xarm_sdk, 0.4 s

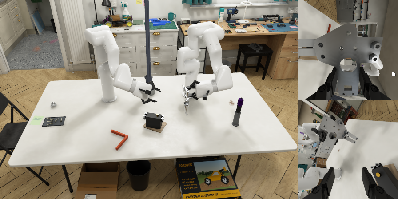R 440 18 1030, 0 89 -45, 51 -39 -77, 62. L 444 223 1047, 5 -98 -17, 1 -16 99, 48. Camera 1769 -90 1938, -82 4 -58, 6 100 -2
right.set_servo_cartesian([440.3, 17.7, 1029.9, -120.4, -27.1, 15.0])
right.set_gripper_position(592)
left.set_servo_cartesian([443.6, 222.6, 1046.6, 99.5, 0.4, 3.0])
left.set_gripper_position(463)

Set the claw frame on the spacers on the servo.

right.set_servo_cartesian([440.4, 45.8, 1030.5, -118.6, -43.8, 20.6])
left.set_servo_cartesian([435.3, 207.1, 1068.4, 88.1, 13.9, 1.1])
left.set_gripper_position(353)
